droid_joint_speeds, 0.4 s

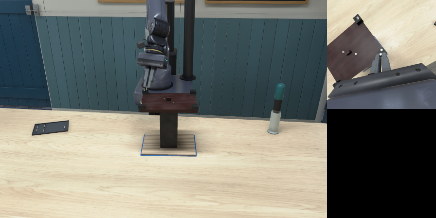R joints -10 2 121 -23 35 44, 406 13 223, 45 -15 -88, -29 -96 2, 6. Torso joints 466. Base. Camera 1507 201 649, -90 -10 -43, -11 99 -1

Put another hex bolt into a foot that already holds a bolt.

[0.00, 0.01, 0.01, -0.01, -0.01, 0.02, 1.00, 0.000, 0.000, 0.000, 0.000]
